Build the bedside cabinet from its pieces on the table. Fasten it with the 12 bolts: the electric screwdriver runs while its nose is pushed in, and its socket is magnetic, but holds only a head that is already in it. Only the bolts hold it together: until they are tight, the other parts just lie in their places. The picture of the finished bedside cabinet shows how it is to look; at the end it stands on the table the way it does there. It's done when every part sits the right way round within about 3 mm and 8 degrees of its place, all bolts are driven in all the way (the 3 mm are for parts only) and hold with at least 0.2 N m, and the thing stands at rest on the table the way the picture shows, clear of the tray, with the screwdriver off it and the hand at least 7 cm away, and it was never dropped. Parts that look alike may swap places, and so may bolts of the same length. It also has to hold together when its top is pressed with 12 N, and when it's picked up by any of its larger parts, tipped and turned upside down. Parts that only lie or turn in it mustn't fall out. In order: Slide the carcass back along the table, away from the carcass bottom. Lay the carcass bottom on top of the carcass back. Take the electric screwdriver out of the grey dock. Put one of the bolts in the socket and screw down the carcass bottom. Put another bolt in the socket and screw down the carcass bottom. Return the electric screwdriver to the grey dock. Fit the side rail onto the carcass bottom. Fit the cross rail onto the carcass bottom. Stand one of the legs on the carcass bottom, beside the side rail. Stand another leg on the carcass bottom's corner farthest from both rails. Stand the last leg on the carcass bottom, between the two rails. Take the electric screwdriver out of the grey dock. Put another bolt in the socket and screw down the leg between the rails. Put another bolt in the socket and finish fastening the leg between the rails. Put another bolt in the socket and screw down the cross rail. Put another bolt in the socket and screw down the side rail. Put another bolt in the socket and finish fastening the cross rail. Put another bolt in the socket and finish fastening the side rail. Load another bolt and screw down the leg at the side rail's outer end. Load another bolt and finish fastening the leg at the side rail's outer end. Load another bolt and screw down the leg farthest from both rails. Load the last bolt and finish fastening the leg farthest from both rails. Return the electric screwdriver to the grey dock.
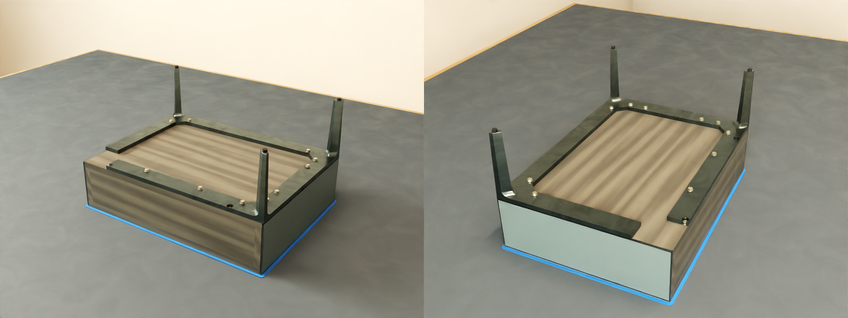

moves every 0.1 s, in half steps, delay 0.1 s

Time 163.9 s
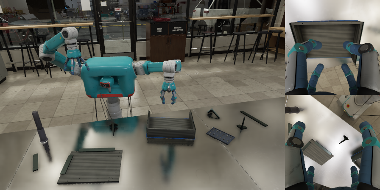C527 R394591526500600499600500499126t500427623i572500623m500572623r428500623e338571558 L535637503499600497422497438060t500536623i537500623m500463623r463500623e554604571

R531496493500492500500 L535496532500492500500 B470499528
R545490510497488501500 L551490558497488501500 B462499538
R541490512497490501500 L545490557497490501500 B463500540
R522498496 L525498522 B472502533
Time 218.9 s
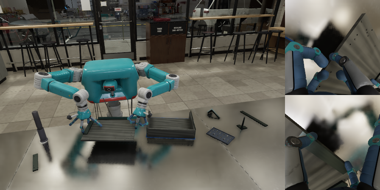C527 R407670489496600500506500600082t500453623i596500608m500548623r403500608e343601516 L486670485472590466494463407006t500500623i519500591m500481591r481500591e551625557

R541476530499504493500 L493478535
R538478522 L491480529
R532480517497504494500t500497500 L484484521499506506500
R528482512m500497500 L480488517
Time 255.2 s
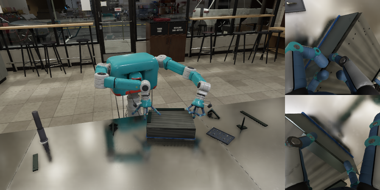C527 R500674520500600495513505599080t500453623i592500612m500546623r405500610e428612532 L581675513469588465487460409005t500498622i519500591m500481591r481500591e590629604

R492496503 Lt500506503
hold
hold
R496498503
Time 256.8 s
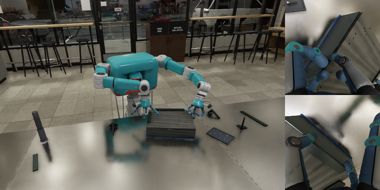C527 R499674520500600495513505599081t500453623i592500612m500547623r405500610e427612532 L581676513469589465487460409005t500499623i519500591m500481591r481500591e590630603

L480496499
hold
L483494498t500510504
L486494497
L488494498
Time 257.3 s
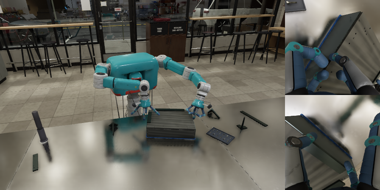C527 R499674520500600495513505599081t500453623i592500612m500547623r405500610e427612532 L581676513469588465487460409006t500500622i519500591m500481591r481500591e589630603

L489494499t500508504
L492492498t500507504
L506496501t500496499
L508496502t500493497
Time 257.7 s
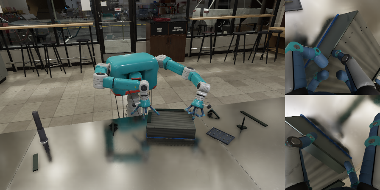C527 R499674520500600495513505599081t500453623i592500612m500547623r405500610e427612532 L580676512468588465487459410014t500508627i519500591m500481591r481500591e588630603

L505496503t500493497
R499496502 L504494502t500496498
L504496500t500498499
hold
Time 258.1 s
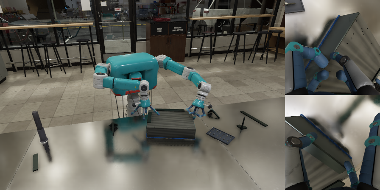C527 R499674520500600495513505599081t500453623i592500612m500547623r405500610e427612532 L582675512468588465487459410007t500501624i519500591m500481591r481500591e588630602

L502496501
hold
hold
hold
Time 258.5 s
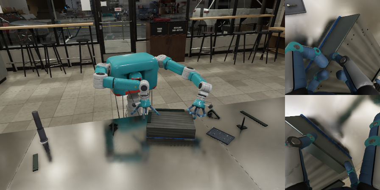C527 R499674520500600495513505599081t500453623i592500612m500547623r405500610e427612532 L582675512468588465487459410007t500500623i519500591m500481591r481500591e588629602

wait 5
R499492502 L501492503
R497484501 L504484502
R497466501 L506466501498500499500
R497448501 L507446499
R495438502 L509434500501498498500
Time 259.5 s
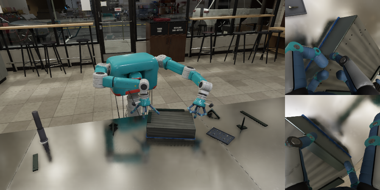C527 R499669520500600495513505599081t500453623i592500612m500547623r405500610e426608532 L583671512468588464487459410006t500500623i519500591m500481591r481500591e588626602

R492438503e493464505 L512434499
R491450504 L512446499
R493466505 L508464502
R495480504 L505482503
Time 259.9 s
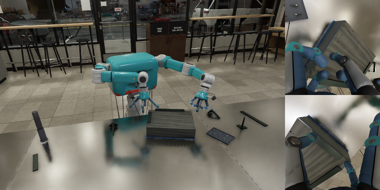C527 R497658520500600495513505599081t500453623i592500612m500547623r405500610e425602533 L585659511469588465487459410006t500500623i519500591m500481591r481500591e586619600

L502490501
L499494502498500499500
hold
L501498503
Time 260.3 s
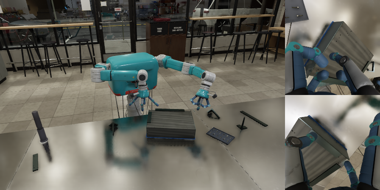C527 R497656520500600495513505599081t500453623i592500612m500547623r405500610e425602533 L586657511469588464487459410006t500500623i519500591m500481591r481500591e587619601

hold
hold
hold
hold
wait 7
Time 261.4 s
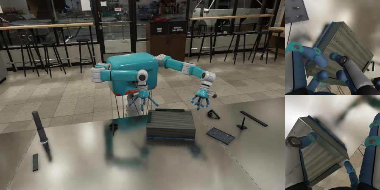C527 R497656520500600495513505599081t500453623i592500612m500547623r405500610e425602533 L586657512469588464487459410006t500500623i519500591m500481591r481500591e587619601

hold
hold
hold
hold
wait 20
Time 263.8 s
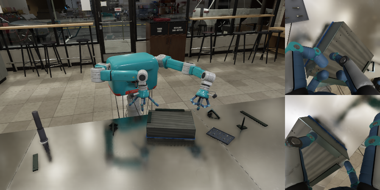C527 R497656520500600495513505599081t500453623i592500612m500547623r405500610e425602533 L586657512469588464487459410006t500500623i519500591m500481591r481500591e587619601

hold
hold
hold
hold
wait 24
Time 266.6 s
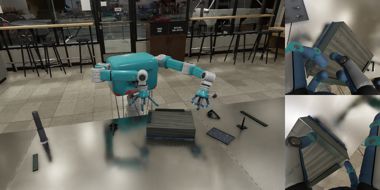C527 R497656520500600495513505599081t500453623i592500612m500547623r405500610e425602533 L586657512469588464487459410006t500500623i519500591m500481591r481500591e587619601

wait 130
Rt500499500i503500497m500501500
Rt500495501i499500500m500506501r503500502
Rt500486502i491500506m500514502r511500508
Rt500482501i485500509m500521501r518500511
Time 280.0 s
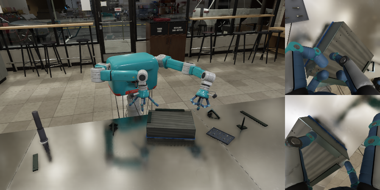C527 R497656520500600495513505599093t500447624i588500615m500553624r410500614e425602533 L586657512469588464487459410006t500500623i519500591m500481591r481500591e587619601

Rt500480499i485500508m500520499r517500510
Ri490500504r511500505
Ri497500501r504500501
Rt500498499i501500498r499500498
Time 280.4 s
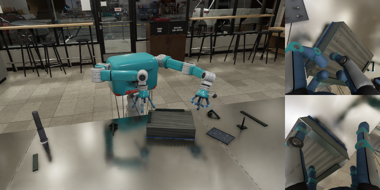C527 R497656520500600495513505599126t500427624i570500626m500572623r430500626e425602533 L586657512469588464487459410006t500500623i519500591m500481591r481500591e587619601

Rr497500498
Ri504500497r496500497
Ri504500497r496500497
Ri504500497r496500497
Ri504500497r496500497
Ri504500497r496500497
Ri504500497r496500497
Ri504500497r496500497
Ri504500497r496500497
Ri504500497r496500497
Ri504500497r496500497
Ri504500497r496500497
Ri504500497r496500497
Ri504500497r496500497
Ri504500497r496500497
Ri504500497r496500497
Ri504500497r496500497
Ri504500497r496500497
Ri504500497r496500497
R493496501500504500500t500501500i504500497m500499500r496500497
R480494499500508500500i504500497r496500497 L498496504
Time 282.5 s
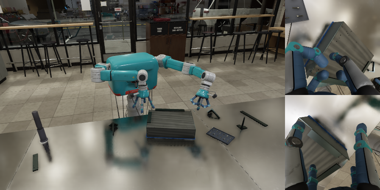C527 R497656520500600495513505599126t500427623i568500626m500572623r432500626e424602533 L586657512469588464487459410006t500500623i519500591m500481591r481500591e587619601

R463492494501516498500t500503501i501500498m500496501r499500498 L496496507
R442488490501528498500t500511503i489500501m500486504r511500501 L497496510
R425482488501536498500t500519504i475500502m500473505r525500502 L494496511
R415478485501540498500t500528503i460500500m500458502r540500500e422482507 L493496514
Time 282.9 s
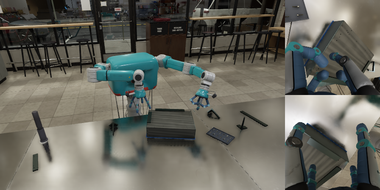C527 R487655518500600495529505596117t500434625i562500627m500565626r438500627e413601533 L585657513469588464487459410006t500500623i519500591m500481591r481500591e590620603

R408478486501542498500i469500498m500467499r531500498 L490496515
R405476487501544498500t500521498i470500493m500469493r530500493 L490496515
R404478486503544499500t500490497i512500496m500512496r488500496 L486496518
R405480484503544499500t500486496i527500497m500527497r473500497 L484498523
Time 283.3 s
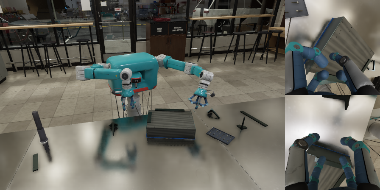C527 R469651515500600496555503583055t500459627i527500626m500528626r472500626e398598535 L584657515469588464487459410006t500500623i519500591m500481591r481500591e593620606

R405478482500544500500t500491497i524500499m500523499r477500499 L482498527
R403476483500542500500t500492498i520500499m500519499r480500499e428486535 L482496527
R406476485501542498500t500499499i506500499m500506499r494500499 L479496527
R410478487501544498500t500496500i506500500m500506500r493500500 L479494527500500500500
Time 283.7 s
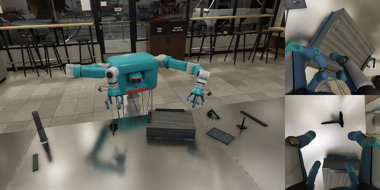C527 R445646511500600497582502557091t500447623i552500624m500551624r448500624e377596543 L579657521470588464487459410006t500500623i519500591m500481591r481500591e599622612

R412482488503544499500t500501500i500500499m500500499r500500499 L479496527
R413482486503544499500 L479498527
R411480485500542500500t500505500i497500500m500498500r503500500 L483496527
R409476484500542500500t500513499i486500500m500487500r513500500 L484494526
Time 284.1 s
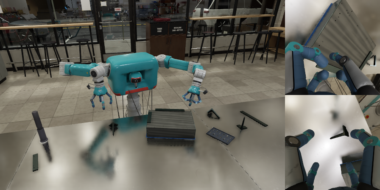C527 R426643507500600498596500527093t500447623i553500623m500553623r447500623e366595552 L575657527470588464487459410006t500500623i519500591m500481591r481500591e603622617

R409474484502544501500t500520498i475500498m500475498r525500498 L483496525
R410478482502544501500t500528494i463500491m500462491r537500491 L484498523
R410480482500542500500t500523494i467500489m500467489r533500489 L484500521
R411480485500542500500t500489502i513500502m500513502r487500502 L485498519
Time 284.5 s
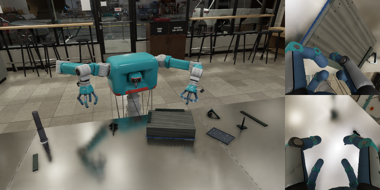C527 R405638503500600499600500494040t500471620i525500619m500525619r475500619e358595559 L571657531470588464487459410006t500500623i519500591m500481591r481500591e605622620

R408480486500544500500t500483505i522500506m500522506r478500506 L486498518
R407478483500544500500 L489496517
R409480484502542501500t500497500i508500501m500508501r492500501 L491496513
R417482486502538501500t500501500 L493496510
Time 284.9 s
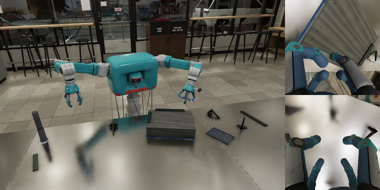C527 R385634499500600499592500462067t500459623i539500623m500539623r460500623e354595564 L569657535470588464487459410006t500500623i519500591m500481591r481500591e607622622

R433484490500530500500t500503500i495500500m500495500r505500500e495494509 L496498507
R454488494500520500500t500506499i489500498m500489498r511500498 L499496506
R473490500500512500500t500511497i483500496m500483496r517500496
Rt500499500i503500500m500503500r497500500
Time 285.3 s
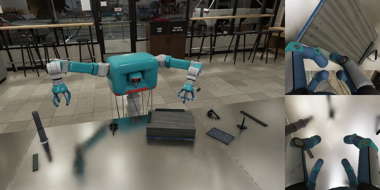C527 R372632497500600500583500444056t500464623i534500622m500533622r466500622e353595565 L568657536470588464487459410006t500500623i519500591m500481591r481500591e607622623

Rr492500502
hold
Ri505500501m500505501
hold
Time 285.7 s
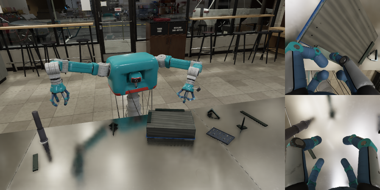C527 R372632497500600500582500443063t500462623i538500623m500538623r462500623e353595565 L568657536470588464487459410006t500500623i519500591m500481591r481500591e607622623

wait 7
L499496502
hold
hold
R504496497 L502496505 B498500507
R519496490500496500500 L513496514500496500500 B494500520
R541496478500492500500 L529496531500492500500 B489500536
